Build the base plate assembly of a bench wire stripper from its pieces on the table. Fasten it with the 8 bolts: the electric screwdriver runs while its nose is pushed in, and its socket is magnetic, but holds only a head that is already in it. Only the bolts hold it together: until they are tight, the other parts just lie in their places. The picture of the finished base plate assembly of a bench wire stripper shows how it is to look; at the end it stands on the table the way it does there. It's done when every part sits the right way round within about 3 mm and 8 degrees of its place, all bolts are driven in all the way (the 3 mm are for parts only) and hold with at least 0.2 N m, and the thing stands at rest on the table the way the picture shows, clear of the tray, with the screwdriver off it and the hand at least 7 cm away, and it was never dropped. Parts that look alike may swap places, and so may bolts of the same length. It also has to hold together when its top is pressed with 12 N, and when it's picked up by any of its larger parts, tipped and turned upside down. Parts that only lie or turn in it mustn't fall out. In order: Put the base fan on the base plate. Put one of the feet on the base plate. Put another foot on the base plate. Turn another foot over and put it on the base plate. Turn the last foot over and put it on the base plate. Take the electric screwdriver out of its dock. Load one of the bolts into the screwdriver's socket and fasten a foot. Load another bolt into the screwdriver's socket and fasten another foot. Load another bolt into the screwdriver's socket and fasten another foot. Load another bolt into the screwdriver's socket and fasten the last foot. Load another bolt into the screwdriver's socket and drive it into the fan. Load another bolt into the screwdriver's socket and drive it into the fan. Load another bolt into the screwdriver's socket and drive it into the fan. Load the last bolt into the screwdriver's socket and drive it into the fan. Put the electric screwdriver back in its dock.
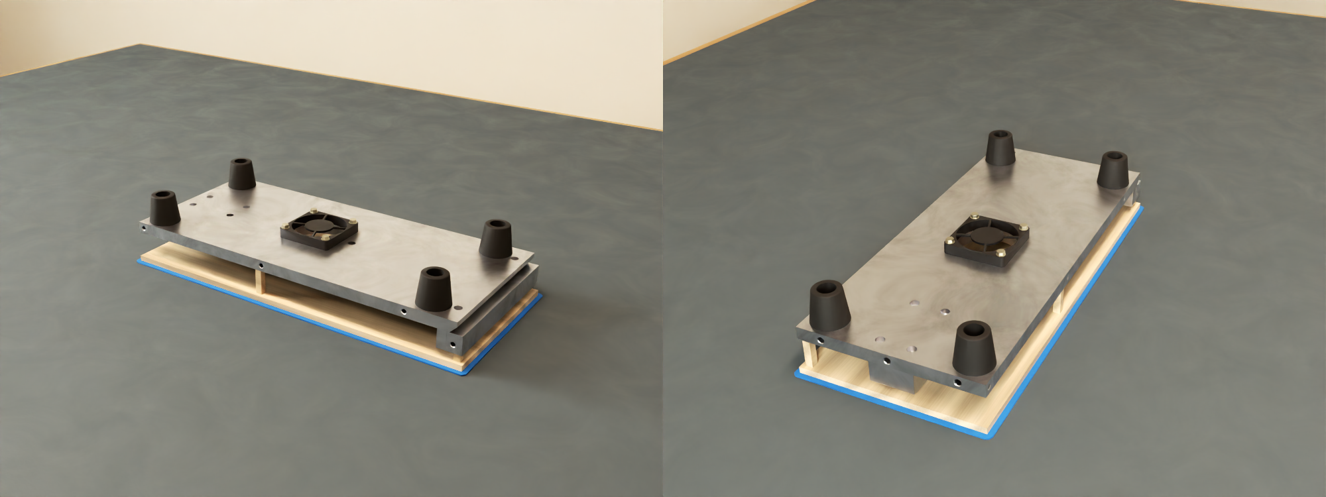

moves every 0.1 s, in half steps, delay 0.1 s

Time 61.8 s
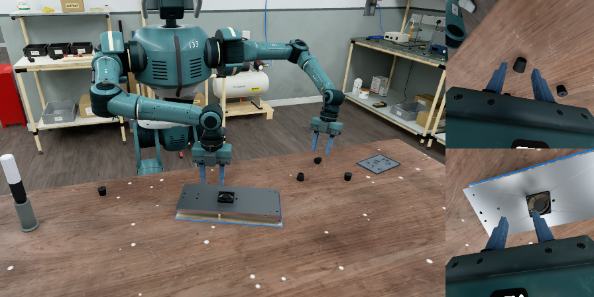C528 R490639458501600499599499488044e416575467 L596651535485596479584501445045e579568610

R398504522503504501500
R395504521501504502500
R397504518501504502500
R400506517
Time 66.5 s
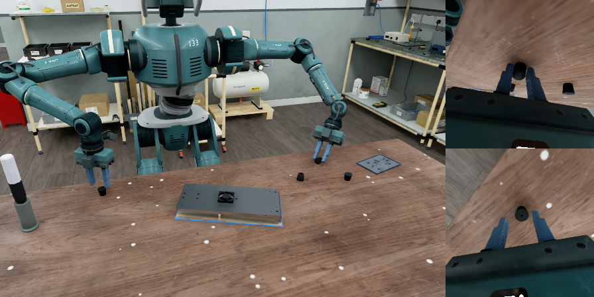C528 R399652473501600500597499477044e335569500 L596658532462579452579501439024e581566604

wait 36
L500496500
L497476499497504499500
L497454499497506499500
L497438497497506497500e488488529
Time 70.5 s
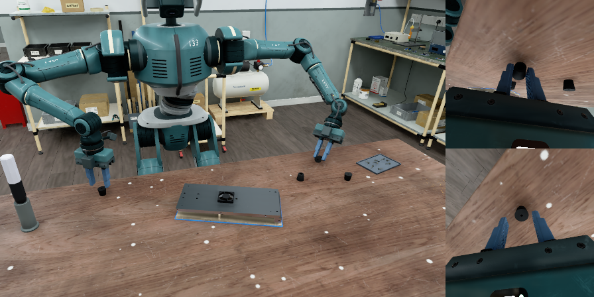C528 R399652473501600500597499477044e335569500 L596655532462579452578499437024e581566605

Re500500500 L496434493495510497500
L489448485492516494500e494492513
Re499504503 L484468476486524490500
L475480462480534483500e506496487
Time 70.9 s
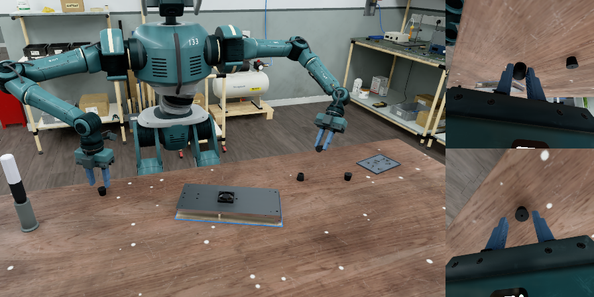C528 R399652473501600500597499477044e335568500 L595644531461579452573495432024e578565611

L466490454475544481500
L457490438469554476500
L452494427463560470500
L447496420458564467500
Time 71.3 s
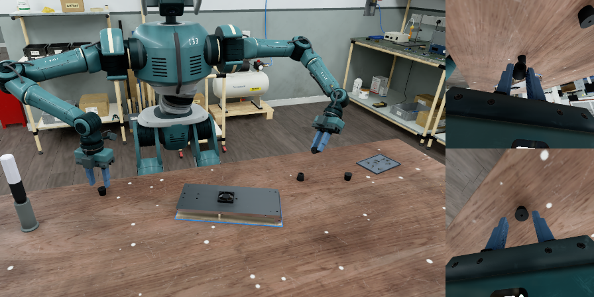C528 R399652473501600500597499477044e335568500 L587641518456575451541469415024e580564606

L445498419454568467500e520498439
L447496414451568465500
L449494413450564463500e515502428
Re501496497 L446490410448564462500
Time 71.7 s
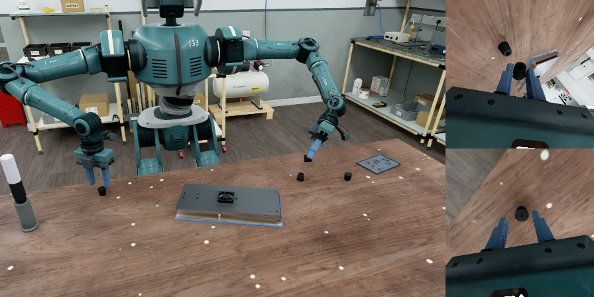C528 R399652473501600500597499477044e335569501 L578640503451571450495440420024e585563593

L443492413448564462500e508506426
Re501496497 L441492414448562462500
L441492414446560463500e498518429
Re501494497 L443490413444558463500
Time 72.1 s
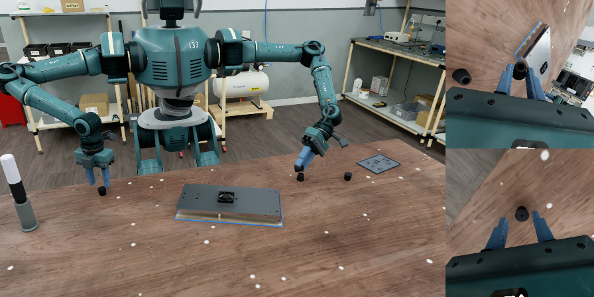C528 R399652473501600500597499477044e334570501 L564638481445565448442425467024e587564576

L441494414442558462500e491532432
L442490416442556462500
L441496422441554460500
L447490420442550462500
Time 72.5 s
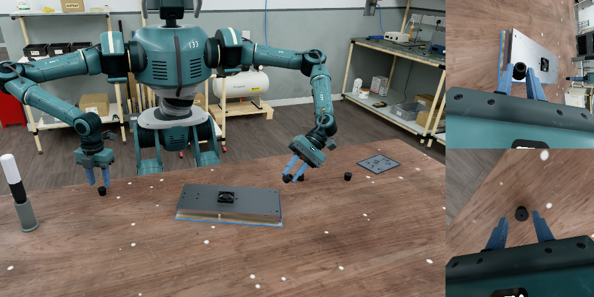C528 R399652473501600500597499477044e335569500 L551636462440559446422443526024e585569561

L451490425444546463500
L455492432448542468500
L462498441455534472500
L473508456466526479500
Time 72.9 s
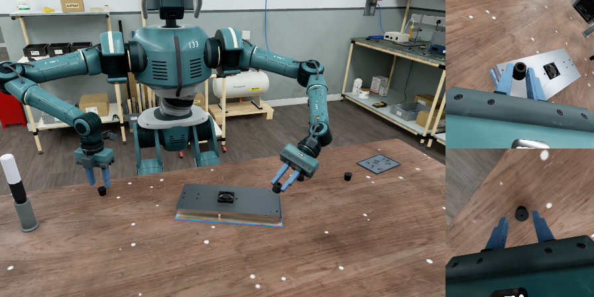C528 R399652473501600500597499477044e335569500 L541634447436553445427481566024e581576549

L480518469474518485500
L488532483484512490500
L494538494492506494500
L500526500
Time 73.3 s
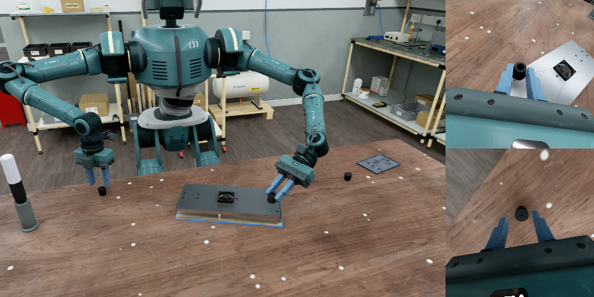C528 R399652473501600500597499477044e335569500 L537638441434551445435499576024e576582542

hold
hold
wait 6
L500508500497500499500
L499516498497500497500
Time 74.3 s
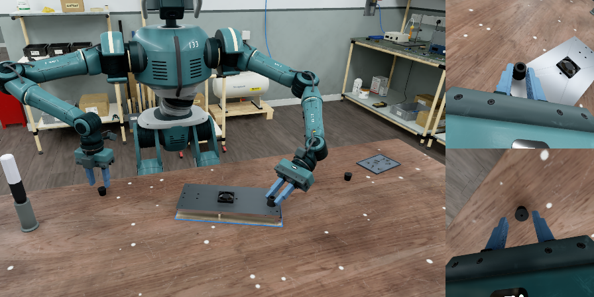C528 R399652473501600500597499477044e335569500 L537641441434551444435500576024e575584542

L499520498497500497500
L501520497497500497500
L501516497497500499500
L499512498
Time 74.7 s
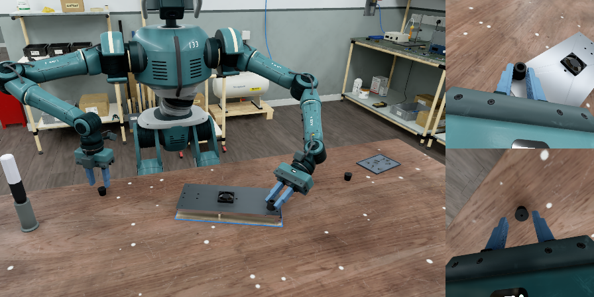C528 R399652473501600500597499477044e335569500 L537644441435551443435503576024e574587541

L500508500
L500506500
L500504500
L498504501
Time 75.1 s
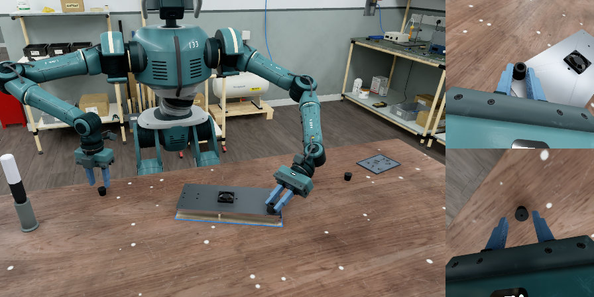C528 R399652473501600500597499477044e335569500 L537646441436551443435504576024e574588541

hold
L500502500
L500504500
hold
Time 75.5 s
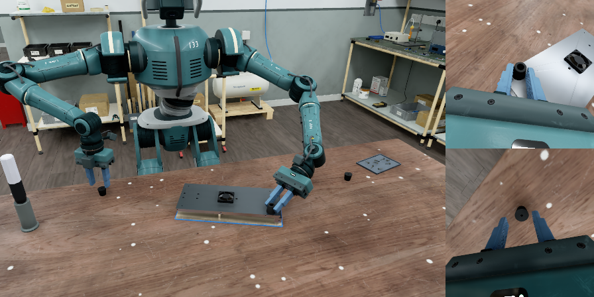C528 R399652473501600500597499477044e335569500 L537647441436551443435504576024e573588541

hold
hold
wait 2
Le490538516
hold
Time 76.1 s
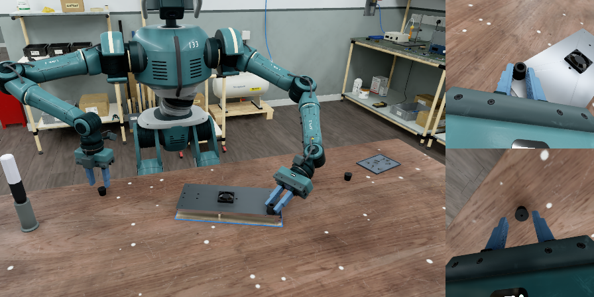C528 R399652473501600500597499477044e335569500 L537647441435550443435504576024e573589541

hold
hold
hold
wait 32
L502502499500500500514
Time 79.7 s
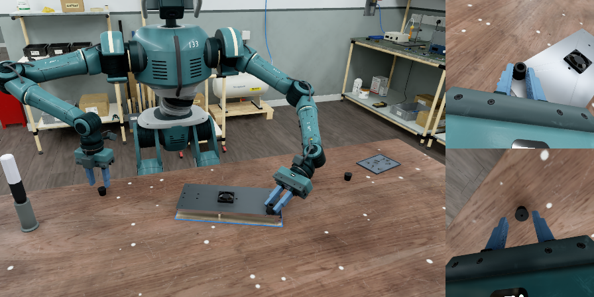C528 R399652473501600500597499477044e335569500 L537647441435550443435504576024e572594543

hold
L502500499
hold
L502494499
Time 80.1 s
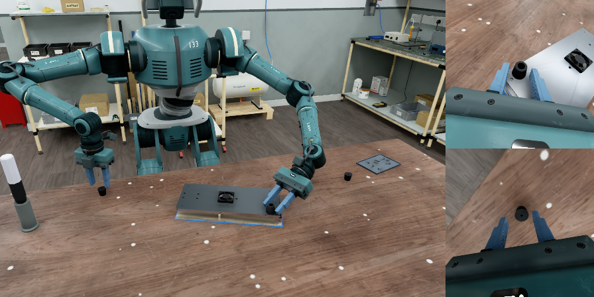C528 R399652473501600500597499477044e335569500 L537647441435550443436504576038e572594543

L500476500501500497500
L501454502501502496506
L505440509500502494500
L510446518501504489500
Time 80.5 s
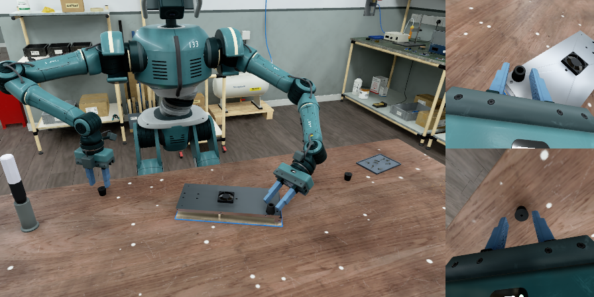C528 R399652473501600500597499477044e335569500 L537642441436552443436504577038e574590544

L519464532503510478500
L528484550507518468500
L542498573508524460500
L554504590508528451500
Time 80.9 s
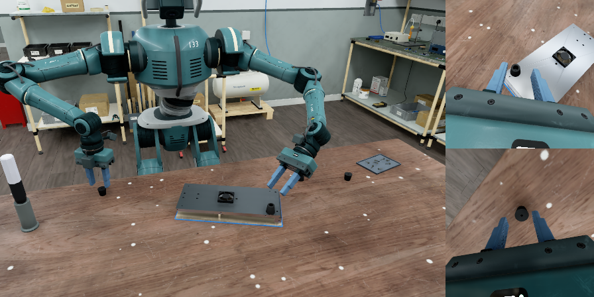C528 R399652473501600500597499477044e335569500 L540634446440560447441510580044e579581548

L558506595508530447500
L557508593511532448500
L557510593516534451500
L558508595519538454500
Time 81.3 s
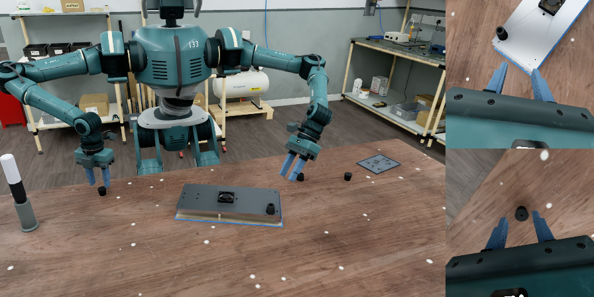C528 R399652473501600500597499477044e335569500 L552636467458583464468523592044e584572559

L561506598521540455500
L563506598522540457500
L555508587523538459500e505482530
L542516573521532466500
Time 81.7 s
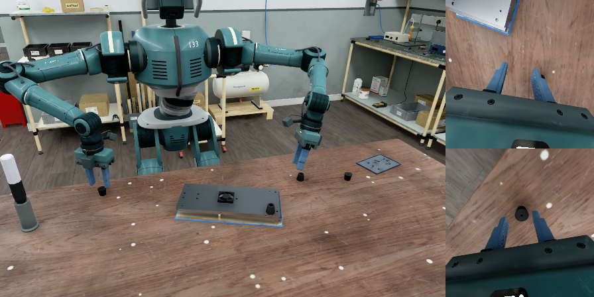C528 R399652473501600500597499477044e335569500 L564637487482597485501515599044e586567568

L530538549515524476500
L520558529510514484500
L509560514506508492500
L500548506
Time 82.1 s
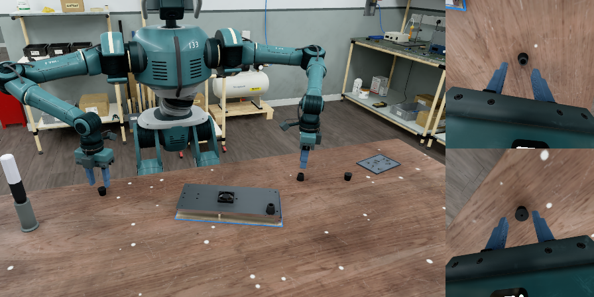C528 R399652473501600500597499477044e335569500 L571645499499600498520502598044e586567570

L499526503502502499500
hold
hold
hold
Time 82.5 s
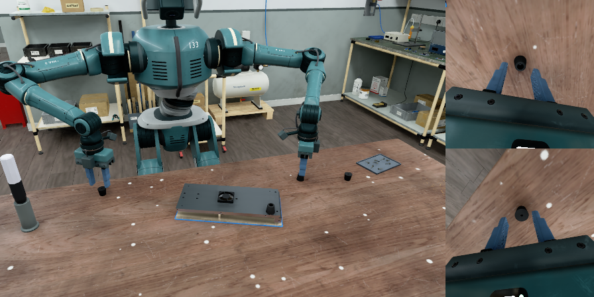C528 R399652473501600500597499477044e335569500 L571651500500600500522500598044e586569569

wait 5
L500510500
L498524501
L497530503498500501500
L496528501
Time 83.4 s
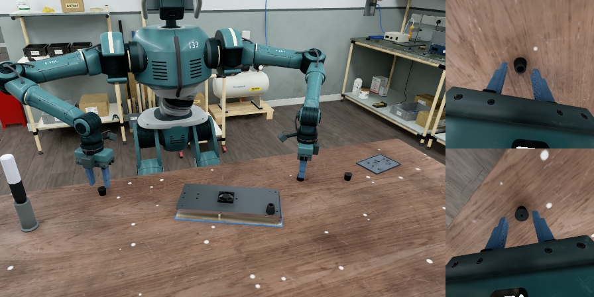C528 R399652473501600500597499477044e335569500 L571654500500600500522500597044e586569568

L498524501
L498518501
L501512502
hold
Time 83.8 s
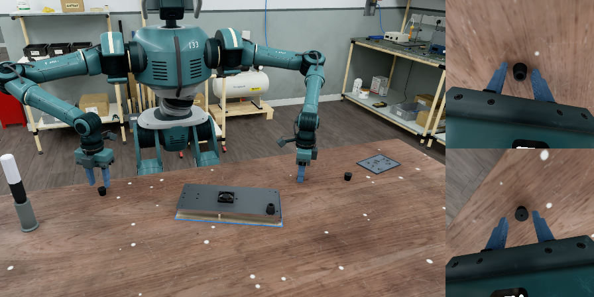C528 R399652473501600500597499477044e335569500 L570659500500600499522501598044e586571567

hold
L499500498500500500460
L500500500500500500460
L500498500500500500461
